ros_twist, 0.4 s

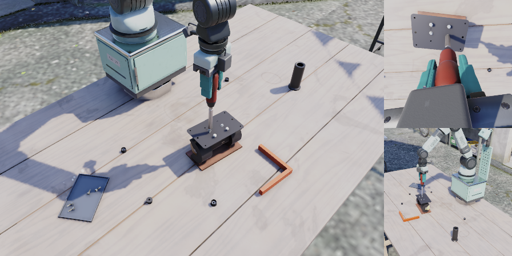R 419 -94 267, 0 0 -100, 14 -99 0, 34. Camera 879 -612 814, -51 49 -71, 70 71 -1

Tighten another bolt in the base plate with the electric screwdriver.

twist: {linear: {x: -0.002, y: -0.002, z: -0.008}, angular: {x: 0.00, y: 0.00, z: 0.00}}
gripper: {position: 0.000}
